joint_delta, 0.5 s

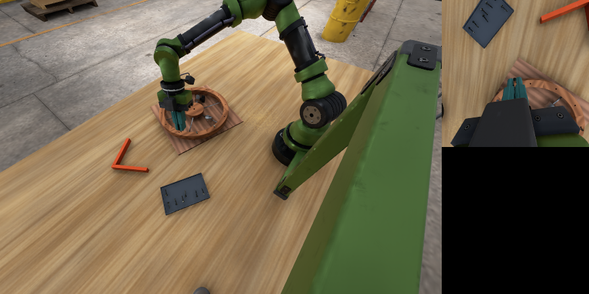R joints 21 49 69 97 -53 75 -80, 360 238 111, -17 23 -96, 91 40 -7, 6. Camera 23 444 534, 34 -44 -83, -79 -61 0

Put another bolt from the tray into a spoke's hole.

R599636527463553439437499
